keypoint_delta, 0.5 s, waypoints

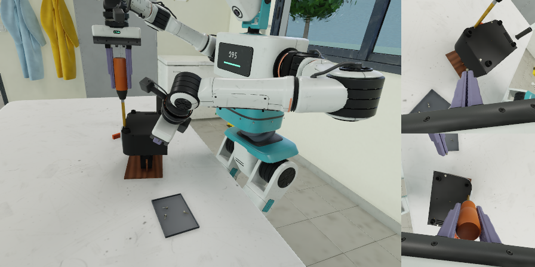R -238 180 739, 0 100 0, -97 0 -23, 36. L -104 308 626, -32 73 61, 30 -53 79, 2. Base. Camera 1257, 3 41 91, 100 -6 0

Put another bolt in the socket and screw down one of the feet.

R500505500465500493535500509 L472499575477423541463409557 B500500500
